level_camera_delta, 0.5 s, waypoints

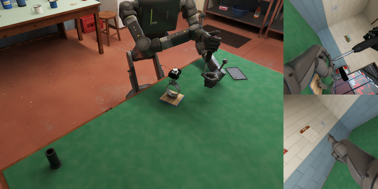R 416 464 956, 85 -2 -53, -53 -13 -84, 0, tips 66 95 80, 22 38 68, 5 35 63, -11 34 63, -29 46 73. L 345 684 979, -92 -33 -21, -23 3 97, 0, tips 18 -41 106, 19 -54 108, 6 -44 68, -10 -42 61, -21 -40 55. Base. Camera 835, 0 64 77, 100 0 0

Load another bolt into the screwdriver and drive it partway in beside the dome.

R500494500500500501500t498501500i500502496m500503495r499503497l500500499 L500500500500500500501t500498499i500501499m500500500r500500500l501500499 B500500500
